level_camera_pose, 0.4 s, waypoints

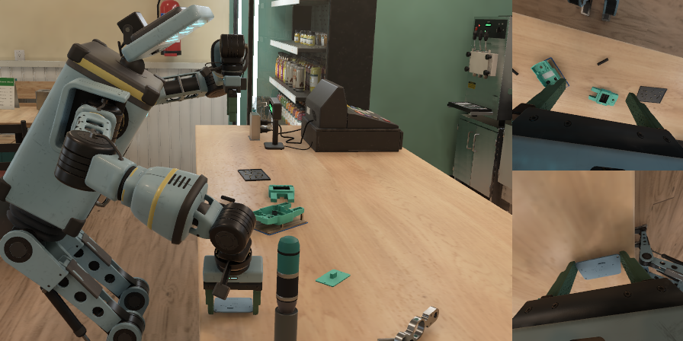R -34 560 1042, 0 94 35, -100 0 -1, 78. L -71 290 1767, 0 100 0, -11 0 99, 110. Base. Camera 578, 1 26 97, 100 -2 0
R491640511500594535400500499078 L482572692500600500489500599110 B500500500

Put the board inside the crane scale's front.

R491637511500594535400500499071
